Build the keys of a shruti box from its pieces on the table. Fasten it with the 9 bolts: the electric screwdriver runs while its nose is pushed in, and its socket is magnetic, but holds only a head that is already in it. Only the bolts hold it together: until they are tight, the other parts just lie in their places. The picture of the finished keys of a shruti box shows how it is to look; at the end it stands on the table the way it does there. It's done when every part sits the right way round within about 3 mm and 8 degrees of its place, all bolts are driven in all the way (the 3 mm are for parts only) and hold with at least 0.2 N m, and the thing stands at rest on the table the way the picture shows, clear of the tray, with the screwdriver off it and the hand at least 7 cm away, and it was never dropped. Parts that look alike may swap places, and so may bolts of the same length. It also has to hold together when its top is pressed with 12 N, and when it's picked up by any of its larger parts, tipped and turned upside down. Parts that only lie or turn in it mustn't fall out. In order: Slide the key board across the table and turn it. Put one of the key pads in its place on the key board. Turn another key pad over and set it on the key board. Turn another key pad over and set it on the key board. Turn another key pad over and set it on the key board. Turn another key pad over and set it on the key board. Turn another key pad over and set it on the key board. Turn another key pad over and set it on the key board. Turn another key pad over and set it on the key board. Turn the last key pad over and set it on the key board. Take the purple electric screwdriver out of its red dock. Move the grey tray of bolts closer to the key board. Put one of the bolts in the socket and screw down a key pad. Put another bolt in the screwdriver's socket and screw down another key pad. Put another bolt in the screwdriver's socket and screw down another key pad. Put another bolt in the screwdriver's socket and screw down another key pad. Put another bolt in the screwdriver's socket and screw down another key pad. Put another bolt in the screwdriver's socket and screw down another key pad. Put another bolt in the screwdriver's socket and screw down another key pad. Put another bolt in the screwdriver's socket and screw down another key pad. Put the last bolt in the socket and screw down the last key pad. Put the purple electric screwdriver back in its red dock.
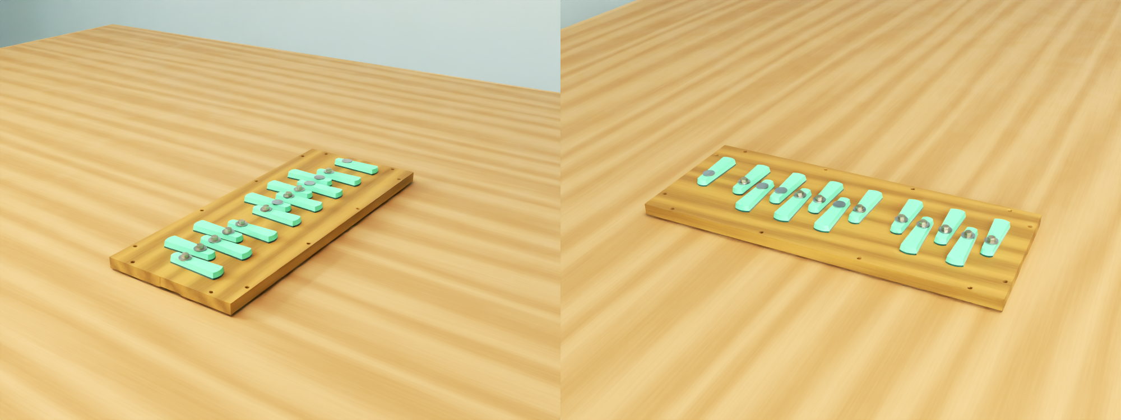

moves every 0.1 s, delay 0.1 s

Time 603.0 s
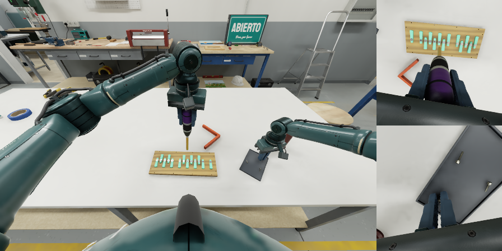C542 R594645341500600500402500482006e622557280 L503582337500600503402500518033e436552311 E500542

R498501496
R499500499500500500504
R500500500
hold
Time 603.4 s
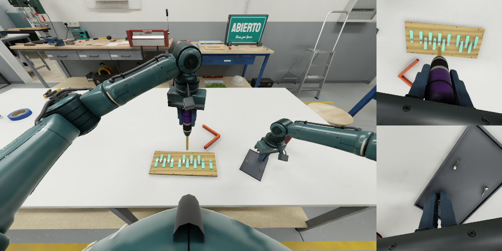C542 R594645341500600500402500482006e622557280 L503582337500600503402500518033e436552311 E500542

hold
hold
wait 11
R500498500
R500495500 L500499499500499500500
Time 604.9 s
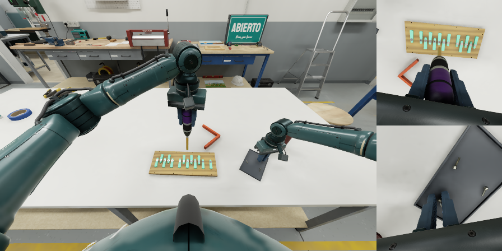C542 R594645341500600500402500482010e622557280 L503582337500600503402500518033e436552311 E500542

R499490501 Le497496500
R498483502e502491500
R498480505500500500503
R498485509
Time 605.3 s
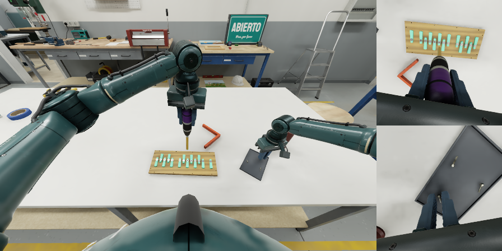C542 R593639341500600500402500482011e623553280 L503581337500600503401500517033e436550311 E500542

R498494509500500500497
R499501506
R500504503
hold
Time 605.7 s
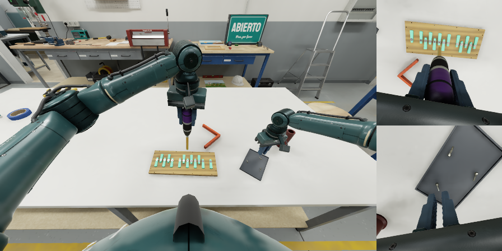C542 R593637345500600500402500482010e621553281 L503581337500600503401500517033e436550311 E500542

hold
hold
hold
R500500500500500500503
hold
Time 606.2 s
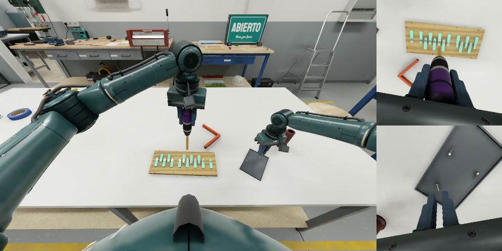C542 R593637345500600500402500482013e621553282 L503582337500600503401500517033e436550311 E500542

R500500500500500500497
hold
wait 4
R500500500500500500503
hold
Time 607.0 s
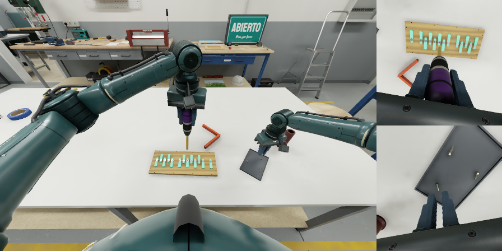C542 R593637345500600500402500482010e621553282 L503582337500600503401500517033e436550311 E500542

hold
R500500499500500500497
hold
hold
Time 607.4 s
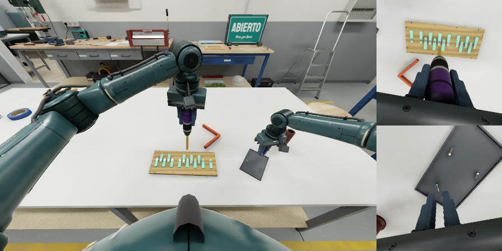C542 R593637345500600500402500482010e621553281 L503581337500600503401500517033e436550311 E500542

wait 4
R500499500500500500503
hold
hold
R500500500500500500497
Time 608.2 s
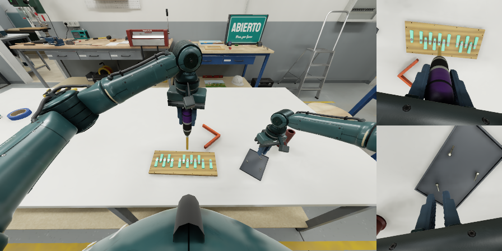C542 R593637345500600500402500482013e621553281 L503581337500600503401500517033e436550311 E500542

hold
hold
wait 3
R500500500500500500503
hold
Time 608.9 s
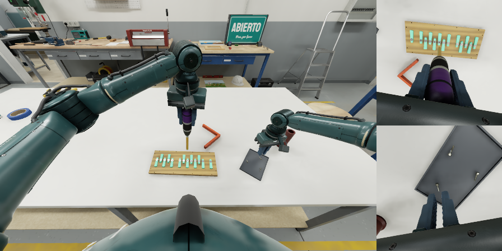C542 R593637345500600500402500482013e621553282 L503581337500600503401500517033e436550311 E500542

R500503500500500500496
R500506500
R501509499500501500500
R501512499
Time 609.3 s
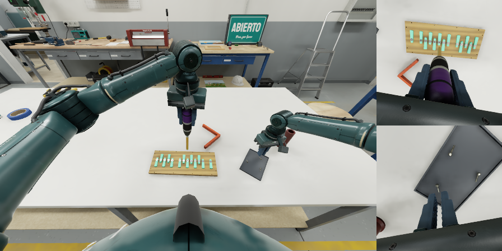C542 R593640344500600500402500483009e621554282 L503581337500600503401500517033e436550311 E500542

R500513499
R500511500
R500507500
R500504500
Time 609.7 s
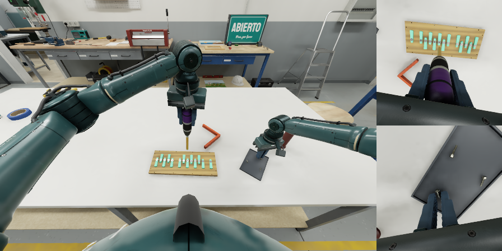C542 R593645344500600500402500483009e620556283 L503582337500600503401500517033e436550311 E500542

R500502500
hold
R500501500500500500491
hold
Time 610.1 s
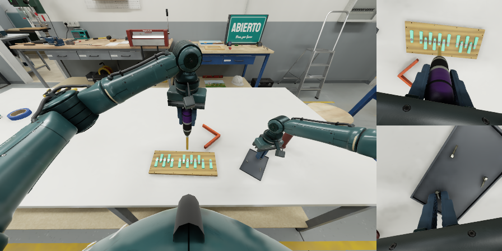C542 R593645344500600500402500483004e620557283 L503581337500600503401500517033e436550311 E500542

hold
hold
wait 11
R501500500
R501496499
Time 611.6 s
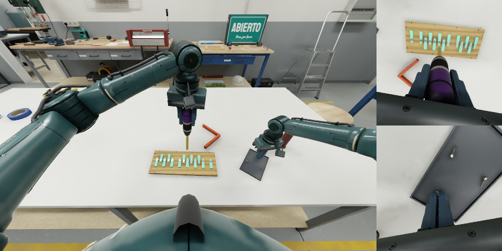C542 R593645344500600500402500483002e620557283 L503581337500600503401500517033e436550311 E500542

R500491499 L501500499e497495500
R496486500501503502500e503493497 L501499499500500499500
R491483500501506505500 L500498500
R480485499501512510500
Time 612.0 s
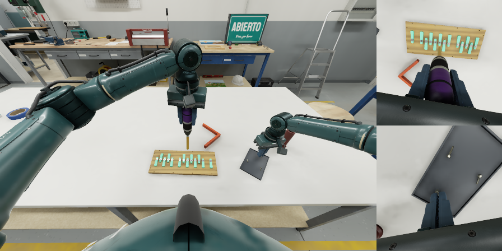C542 R590639344495600501401495489002e621554281 L503582337501600503401501517033e435548311 E500542

R471493497500518515500
R466495497499521518500
R463496497498523520500
R462496497496523521500
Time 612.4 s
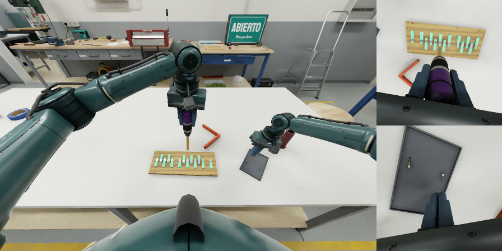C542 R574636343468595505408468523002e623557278 L503582337501600502401501517033e435548311 E500542

R462495496495522521500
R462495496493521521500e502506495 L500499500
R464495496491521522500
R464495497490520522500
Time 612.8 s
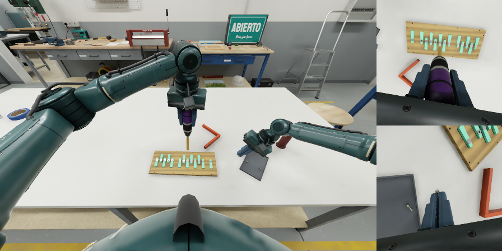C542 R560634341445583509431449551002e624560276 L503582337501600502401501517033e435548311 E500542

R465495497489518522500
R463494496488517523500
R462494496486516523500
R463494496485515522500
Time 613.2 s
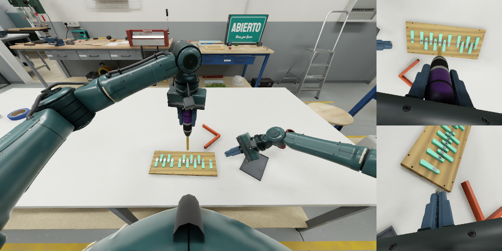C542 R543632340422562512467444576002e622568275 L503582337501600503401500517033e435548311 E500542

R465494496484514522500
R465493495483511523500
R466493495483510523500e486536491
R465493495482508524500e481543487 Le502503500
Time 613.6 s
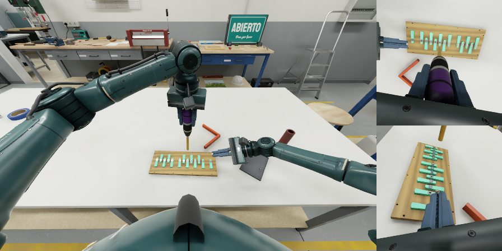C542 R528629338408536515500461592002e618580273 L503582337501600502401501517033e435548311 E500542

R466493496481507524500e476544487
R466493497481505522500e472542488
R467494496483503520500e469538488
R471495498487502515500e471529492
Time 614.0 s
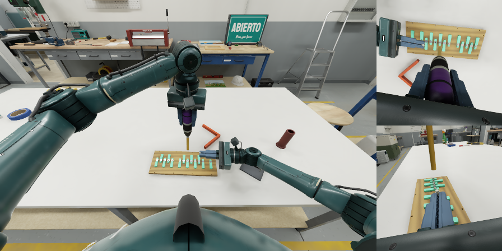C542 R511626336402505517516494599002e606599267 L503582337501600502401501517033e435549311 E500542

R476497500492501509500
R482499501497500504500e483513499
R489500501499500501500
hold
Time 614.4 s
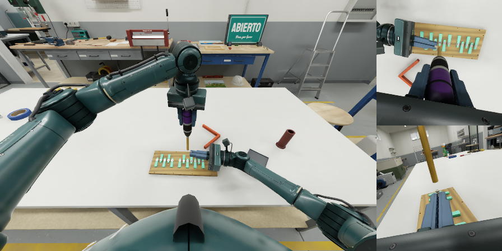C542 R505625337401500517517500599002e598605267 L503582337501600502401500517033e435549311 E500542

R499499500
hold
R500500500
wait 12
R499498500e497503497
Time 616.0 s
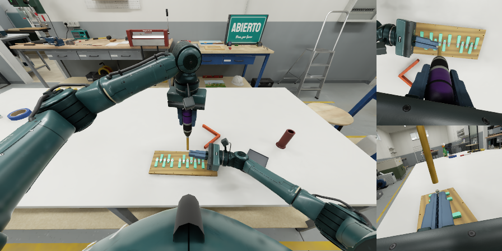C542 R504625337401500517517500599002e598604267 L503582337501600502401500517033e435549311 E500542

R497497500
R496496500501500501500
R497496501e496503498
R498497501
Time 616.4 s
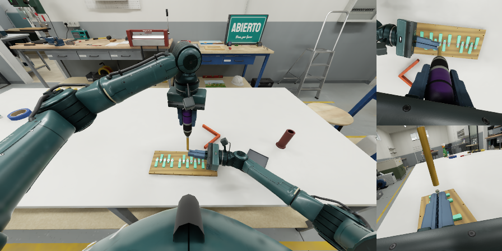C542 R503624337401500517517500599002e596606266 L503582337501600502401500517033e435549311 E500542

R498497500
R499497500
R500497500
R499498500
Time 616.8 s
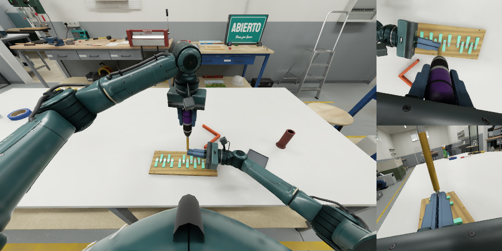C542 R503623337401500517517500599002e596606266 L503582337501600502401501517033e435549311 E500542

R497499500
R497499500
R498499500499500498500
R499499500498500492500
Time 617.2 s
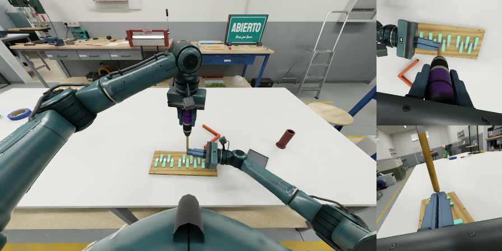C542 R502623337401500517517500599002e596606267 L503582337500600502401500517033e435549311 E500542

R501499500498500488500
R503500499499500491500
R503500499499500496500 L501500500500507499500e497496500
Re503498501 L501500500500526500500e494481499
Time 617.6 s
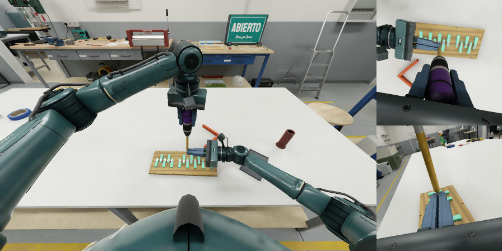C542 R503623337402514517517500598002e602601270 L503582337500600502402500519033e435548311 E500542

L501499500500542500500e495479499
R500498500 L501499499501548500500
R500500500500500499500 L501501499501549501500
R500498500 L501500500501549501500
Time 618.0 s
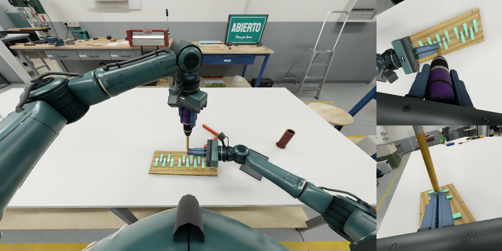C542 R503622337403515517517500598002e602599270 L504582336501600502431499573033e434543311 E500542

L501500500501537500500
L500500500500499500500e499498500
Re498501499 L500500501500465499500
L499500501501453499500e499499500
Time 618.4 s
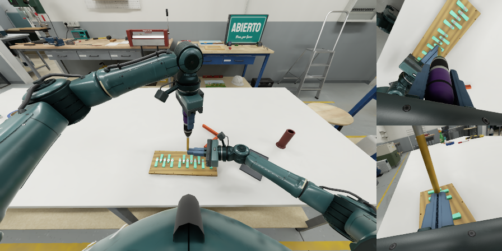C542 R503623337403515517517500598001e602600270 L504583336501600502450499587033e434544311 E500542

R500500499500500501500 L499500501500457499500
L499498501500475499500
hold
hold
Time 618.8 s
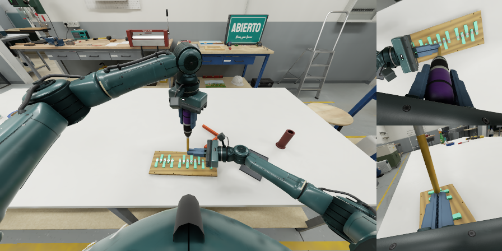C542 R503623337403515517517500598002e602600269 L503583337501600502415500552033e434544310 E500542

R500500500
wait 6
R500500500500500500514
R500500500500500500507
L500499500501500500500
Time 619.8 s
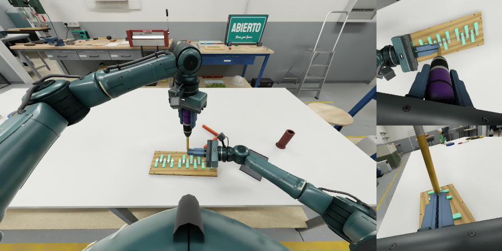C542 R503623337403515517517500598008e602600269 L503583337501600502415500553033e433544310 E500542

hold
hold
R502501499
R506502498500500499500
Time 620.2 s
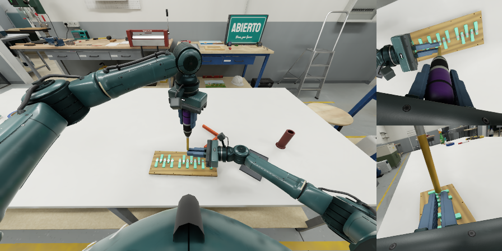C542 R503623337403515517517500598007e602600269 L503583337501600503415499553033e433544310 E500542

R507507496499500495500
R505513493498500490500
R499519490497500484500
R494525489497500479500 L500500500
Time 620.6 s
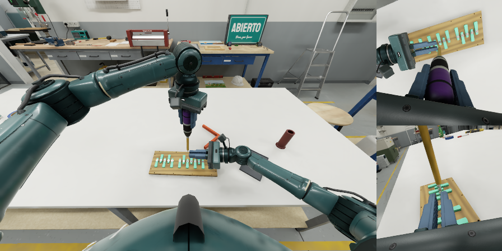C542 R505629334406529517517500598007e606595271 L503583337501600503415499553033e433544310 E500542

R493525491497500480500 L500502500500498500500
R494522494497500485500e499478525 L500506500500495500500
R496516496498500491500 L501513499500491500500
R497511499 L500519500499486500500
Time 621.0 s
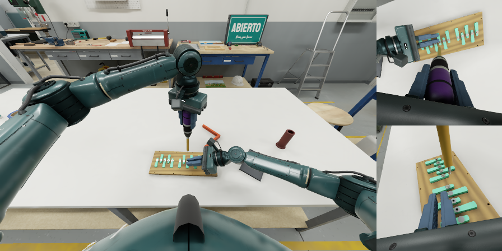C542 R502637331415550515517500598007e607586281 L503585337501600503412499548033e433545310 E500542

R497507500 L500523500499483500500e499509500
R498505499 L499524500500483501500
L499521500501486500500
L500517500500490500500
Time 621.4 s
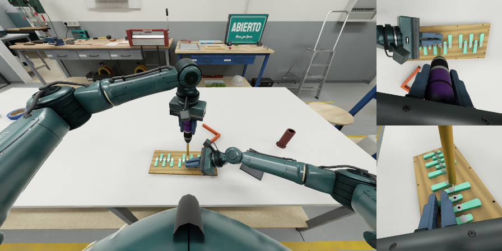C542 R501638331415551515518500598007e606586281 L503594337500600503403499525033e433549310 E500542

L500512500500495500500
L500506500500498500500
L500502500
hold
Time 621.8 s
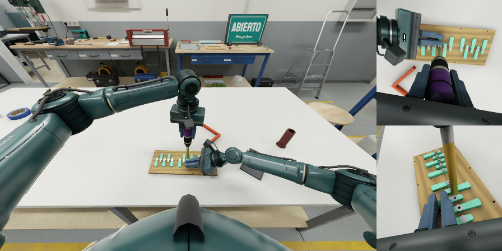C542 R501638331415551515518500598007e606587281 L503599337500600502402500518033e433551310 E500542

hold
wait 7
L500500500
L499501500
L499502500
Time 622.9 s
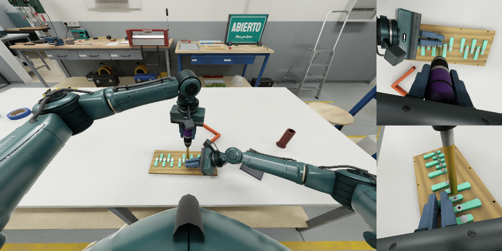C542 R501638331415551515518500598007e606587281 L503599337500600502402500518033e433551310 E500542

L499502501
L500501501
hold
L500500500
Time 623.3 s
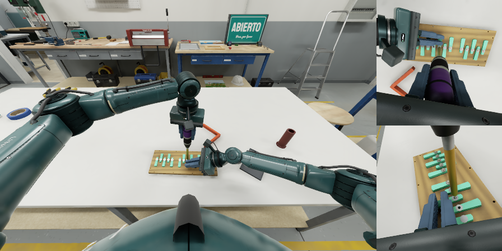C542 R501638331415551515518500598007e606587281 L503600337500600502402500518033e433552310 E500542

L500501499
L500500499
L501499499
L501499500
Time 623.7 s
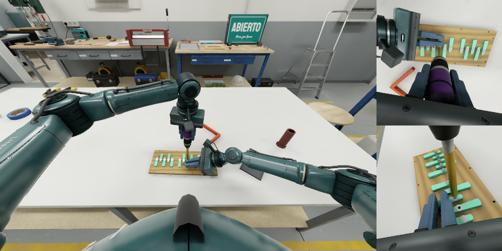C542 R501638331415551515518500598007e606587281 L503600337500600503402499518033e432552310 E500542

L501499501
L500500501
hold
hold
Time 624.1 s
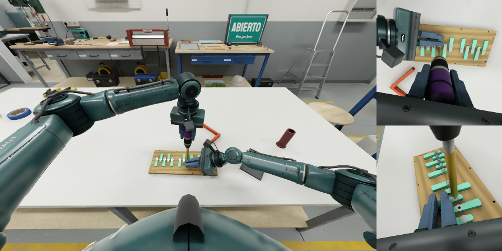C542 R501638331415551515518500598007e606587281 L503601337500600502402499518033e433552310 E500542

hold
L500500500
hold
L500500500
L500500500
L500500500
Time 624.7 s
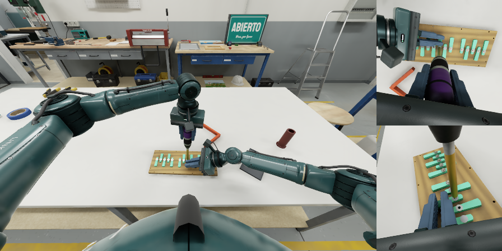C542 R501638331415551515518500598007e606587281 L503601337500600502402499518033e433552310 E500542

L500500500
hold
hold
L500500500
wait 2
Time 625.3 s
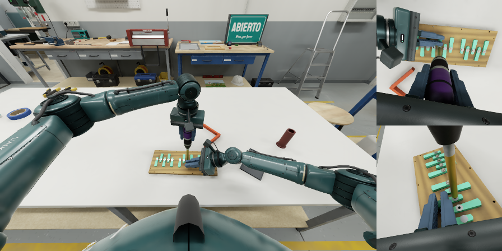C542 R501638331415551515518500598007e606587281 L503602337500600502402499518033e433552310 E500542

hold
L500500500
hold
L500500500
L500501500
hold
L500500500
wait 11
Le519569488
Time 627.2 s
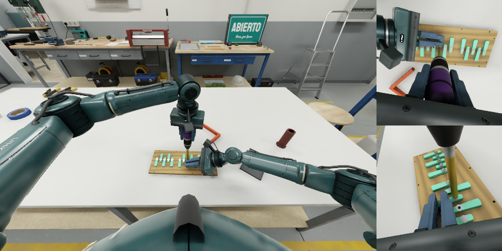C542 R501638331415551515518500598007e606587281 L503601337500600503402499519032e432553310 E500542

hold
hold
hold
L500500500
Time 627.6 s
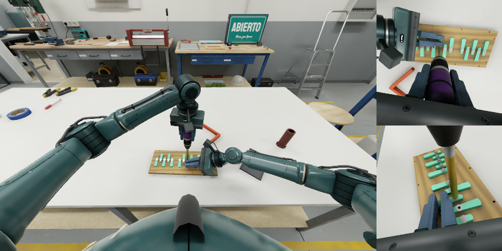C542 R501638331415551515518500598007e606587281 L503602337500600503402500518033e437570307 E500542

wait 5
L500502500
L500503500
L500504500
L500504500
L500504500
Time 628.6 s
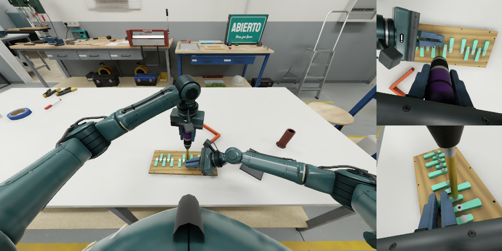C542 R501638331415551515518500598007e606587281 L503602337500600503402499518033e437570307 E500542

L500504500
L500504500
hold
L500505500
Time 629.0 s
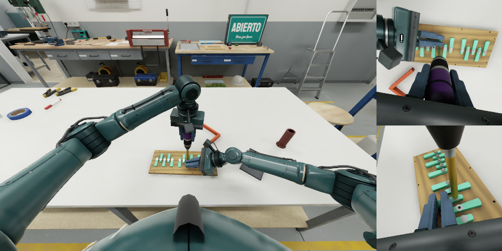C542 R501638331415551515518500598007e606587281 L503602337500600503402499518033e437570307 E500542

hold
hold
hold
hold
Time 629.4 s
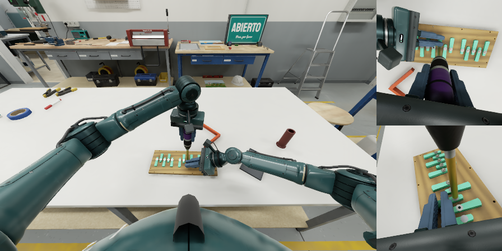C542 R501638331415551515518500598007e606587281 L503603337500600503402499518033e437570307 E500542

L500505500
hold
hold
hold
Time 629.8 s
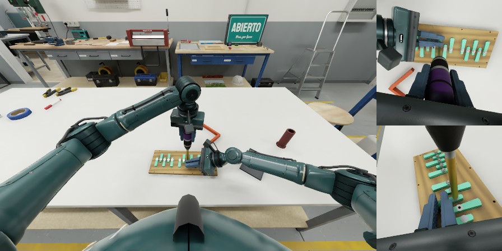C542 R501638331415551515518500598007e606587281 L503603337500600503402499518033e437570307 E500542

hold
hold
L500505500
hold
